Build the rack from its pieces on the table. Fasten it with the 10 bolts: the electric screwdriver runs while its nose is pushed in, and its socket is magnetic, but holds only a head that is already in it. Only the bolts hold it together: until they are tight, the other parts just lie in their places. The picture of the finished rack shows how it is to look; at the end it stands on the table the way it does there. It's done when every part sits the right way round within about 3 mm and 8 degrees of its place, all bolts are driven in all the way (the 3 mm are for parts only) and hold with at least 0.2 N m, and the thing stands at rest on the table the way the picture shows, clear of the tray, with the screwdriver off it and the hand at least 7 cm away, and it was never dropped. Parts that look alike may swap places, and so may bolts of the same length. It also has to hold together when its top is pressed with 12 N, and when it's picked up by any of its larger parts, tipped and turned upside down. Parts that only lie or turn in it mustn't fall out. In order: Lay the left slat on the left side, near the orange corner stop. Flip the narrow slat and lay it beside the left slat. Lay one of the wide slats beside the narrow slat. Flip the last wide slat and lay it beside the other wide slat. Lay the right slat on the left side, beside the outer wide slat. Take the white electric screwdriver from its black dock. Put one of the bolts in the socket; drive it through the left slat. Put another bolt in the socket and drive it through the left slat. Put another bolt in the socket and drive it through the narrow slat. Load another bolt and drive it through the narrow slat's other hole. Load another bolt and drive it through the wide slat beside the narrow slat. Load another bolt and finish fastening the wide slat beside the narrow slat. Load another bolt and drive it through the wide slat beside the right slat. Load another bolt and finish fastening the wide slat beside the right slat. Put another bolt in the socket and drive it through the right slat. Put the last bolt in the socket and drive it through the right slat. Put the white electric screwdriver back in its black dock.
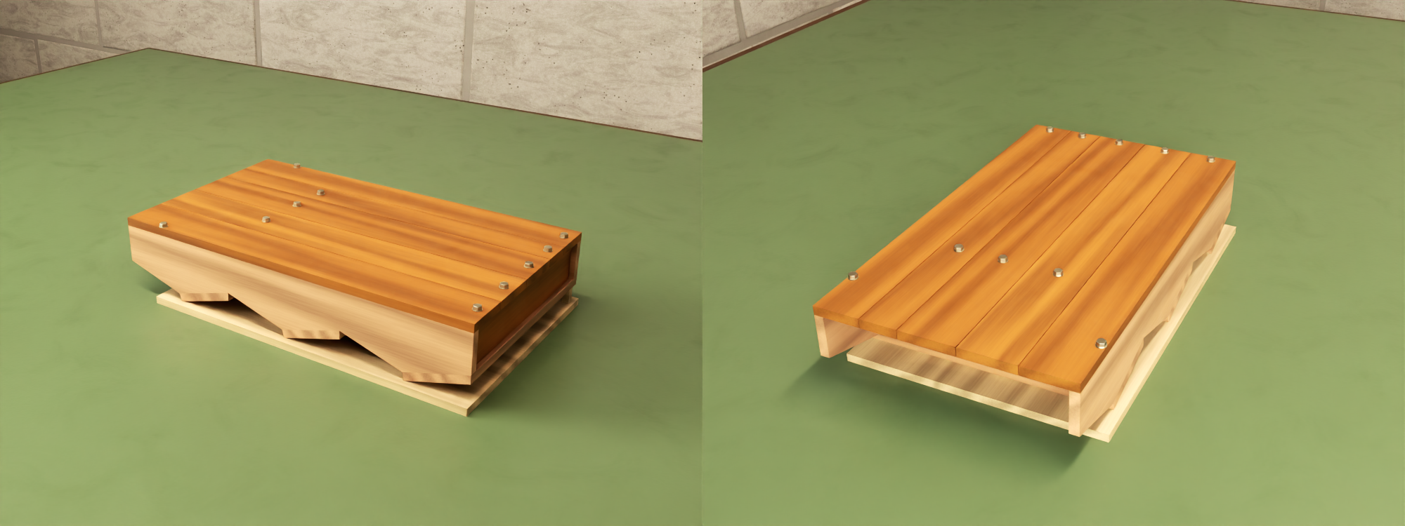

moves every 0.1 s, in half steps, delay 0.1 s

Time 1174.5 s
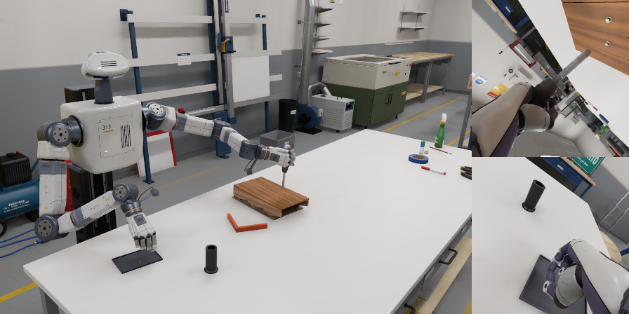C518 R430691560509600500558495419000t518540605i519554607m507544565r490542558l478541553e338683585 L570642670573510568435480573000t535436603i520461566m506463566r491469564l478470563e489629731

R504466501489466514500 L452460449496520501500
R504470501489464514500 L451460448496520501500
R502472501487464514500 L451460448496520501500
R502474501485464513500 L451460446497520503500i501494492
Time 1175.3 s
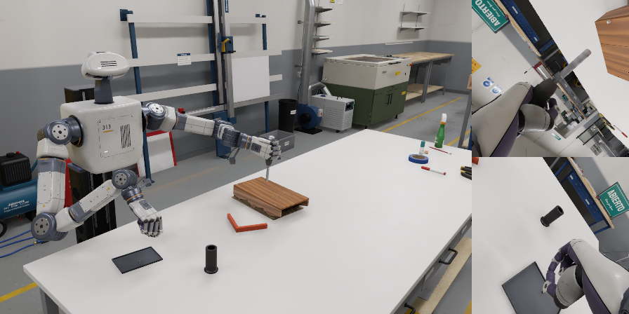C518 R431678560496598483588496453000t518540605i519554607m507544566r490542558l478541553e341675571 L553628649588513545457482588000t535436603i521461566m505463566r491469564l478470563e491627728

R502474501483464507500 L451462448498520501500i500494492
R500474500483464505500 L449464448497522503500m500492494
R499474502483464505500 L452462451497522503500
R498472501482462503500 L452462451497520503500
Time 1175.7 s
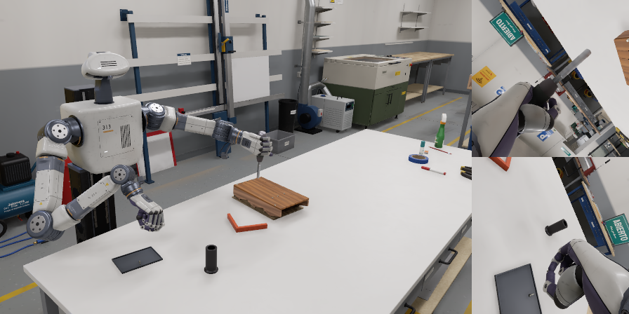C518 R431672559497595468598496480000t518540605i519554607m507544566r490542558l478541553e340669563 L542620637594514531472483594000t535436603i520461566m505463566r491469564l478470563e493626723

R498474501482464503500 L454462451497520503500
R498474501482464501500 L454462451497520503500
R498474501481464499500 L454462451497520503500
R500474500480464497500 L452464449499520502500
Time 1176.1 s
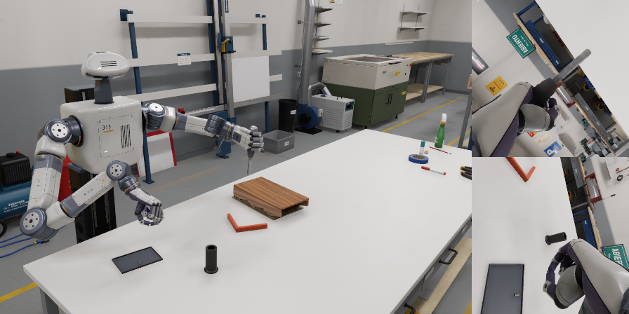C518 R431668559503591458600497503000t518540605i519554607m507544566r490542558l478541553e338666559 L534613628597516519484484597000t535436603i520461566m505463566r491469564l478470563e494626718

R499474498480464497500 L452466449499522502500
R499474498482464497500 L451468448497522503500
R502476499482462495500 L451476448497522503500
R504478501483462492500 L451480446496522501500
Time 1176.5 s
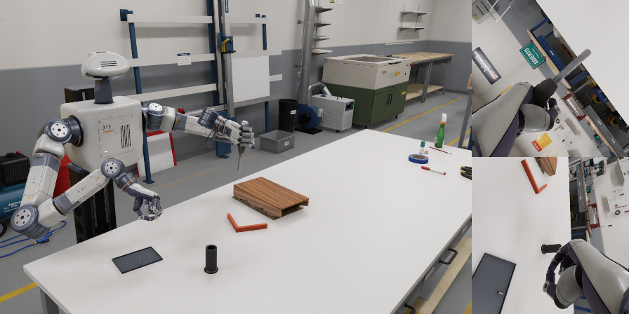C518 R432662558516584449596498527000t518540605i519554607m507544566r490542558l478541553e333661554 L525607617598517505498485599000t535436603i520461566m505463566r491469564l478470563e496625711

R507480502483462492500 L450486444498522501500e504496463
R509482504483464490500 L448492444497522503500
R509484504483464490500 L446494445497524503500
R509486502484464488500 L444494443497524503500
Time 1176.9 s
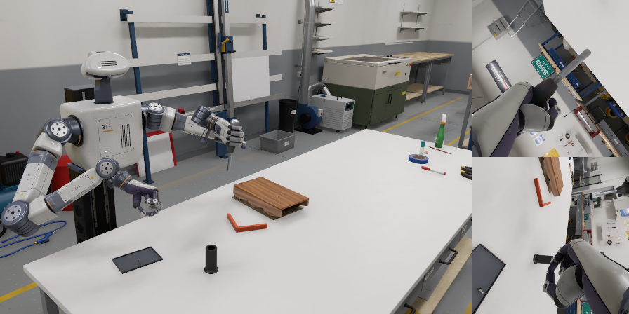C518 R434658559534576445586498551000t518540605i519554607m507544566r490542558l478541553e328657551 L515604606598517490513487598000t535436603i520461566m505463566r491469564l478470563e496625703

R511484501486462487500 L446492443496524501500
R513484500486462487500 L447492440496524501500
R512486499486462487500 L452492441499524502500
R512486499487462485500 L452494441499524502500
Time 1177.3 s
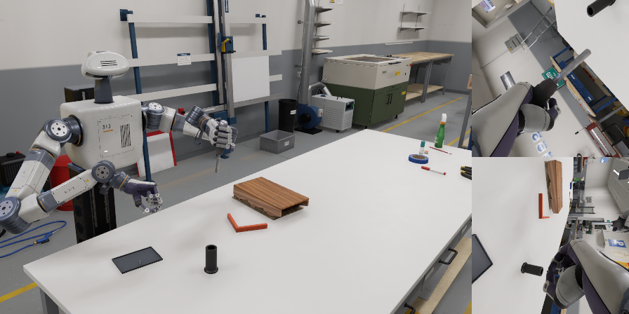C518 R437655559553567449570499571000t518540605i519554607m507544566r490542558l478541553e323652549 L505603594595517474528489595000t535436603i520461566m505463566r491469564l478470563e496626695

R510488497489464484500 L450494444497524503500
R510486497489464482500 L448496444497524503500i500494491
R512486499491462482500 L448494442497524503500
R512484499491462482500 L450496442499524502500
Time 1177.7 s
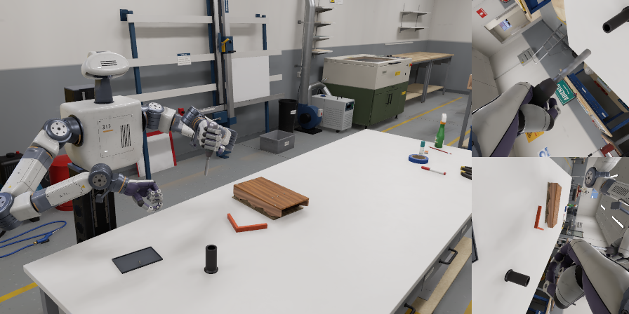C518 R440651559571557459550499586000t518540605i519554607m507544566r490542558l478541553e318648547 L495602582589518459543491590000t535436603i520461566m505463566r491469564l478470563e495627687

R513486500492462481500 L452494441499522502500r499490491
R513486500492462481500 L452494441497524503500
R513488500494462481500 L452492441497524503500
R514486498496462480500 L452494443499522502500
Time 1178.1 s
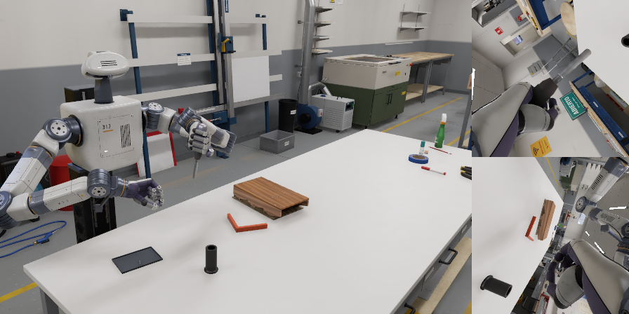C518 R443648560586546476527499596000t518541605i519554607m507544566r490542558l478541553e319647546 L485601569582518445557493582000t535436603i520461566m506463566r491469564l478470563e493627678

R515484496496462480500 L454496451499520502500
R516484497496464480500 L464504461499518502500
R517484501499466482500 L476508474499514502500
R522486504500470485500 L487512485i500494492
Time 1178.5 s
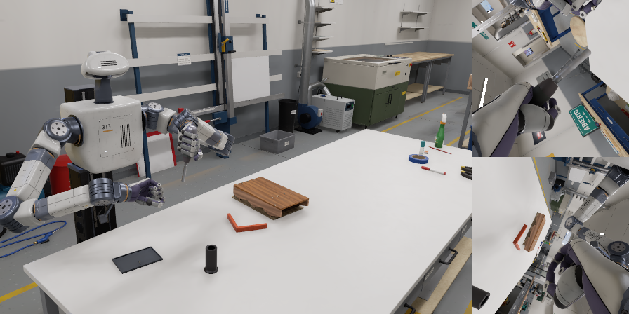C518 R446645560594533498502500600000t518541605i519554607m507544566r490542558l478541553e326652548 L476601559573518434567495574000t535436603i520461566m506463566r491469564l478470563e491626671

R528486509500476487500 L494516493501504502500
R533486513500484492500 L498518499r498490491
R535488519 L498518501
R535488521 L499516502
